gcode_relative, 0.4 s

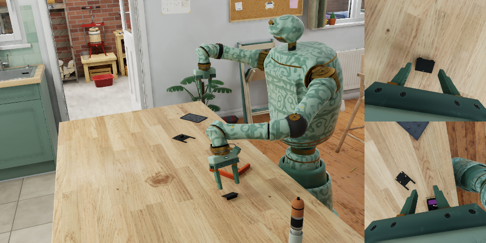R 445 -269 1011, 0 -1 -100, -100 9 0, 40. L 590 348 816, -6 34 -94, 99 16 0, 68. Base. Camera 1084 1467 1566, -26 -89 -37, -95 30 -6

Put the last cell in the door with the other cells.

T2 G91 G1 X-2.9 Y10.8 Z-25.0 A-0.7 B0.0 C0.0 S67.9
